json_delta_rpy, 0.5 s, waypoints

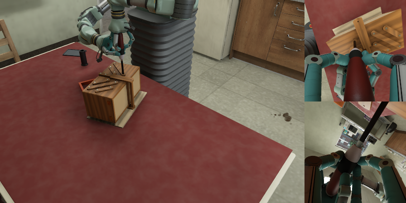R 488 153 297, -13 99 -10, -99 -13 0, 22, tips 0 -34 146, 10 7 141, -7 8 141. L 498 156 314, 3 3 -100, 88 47 4, 26, tips 0 22 131, 17 -11 131, -19 -9 131. Base. Camera 1199 1000 835, -58 -54 -61, -67 74 -1

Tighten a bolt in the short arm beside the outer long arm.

{"right": {"position": {"x": 0.1, "y": 0.3, "z": 1.2}, "grip": 0.17, "thumb": {"thumb_x": 0.0, "thumb_y": -0.3, "thumb_z": 0.1}, "index": {"index_x": 1.9, "index_y": 0.4, "index_z": 0.1}, "middle": {"middle_x": -0.3, "middle_y": -0.2, "middle_z": 0.4}}, "left": {"position": {"x": 0.0, "y": 0.5, "z": 2.0}, "rotation": {"roll": -0.1, "pitch": 0.2, "yaw": -0.1}, "grip": 0.08, "thumb": {"thumb_x": 1.0, "thumb_y": -15.1, "thumb_z": -10.9}, "index": {"index_x": -17.0, "index_y": 15.0, "index_z": -14.0}, "middle": {"middle_x": 17.4, "middle_y": 6.5, "middle_z": -11.0}}, "base": {"forward": 0.0, "left": 0.1, "turn_left": 0.0}}
